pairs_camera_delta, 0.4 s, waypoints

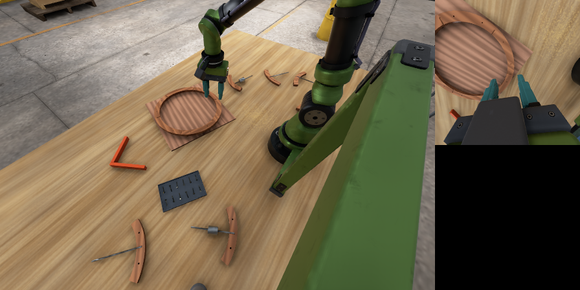R -14 -197 599, 0 55 83, 97 19 -13, 44. Camera 534, 0 -55 -83

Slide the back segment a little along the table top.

position x=+8 y=+45 z=+45 rotation rx=+0.1 ry=+6.8 rz=+10.1
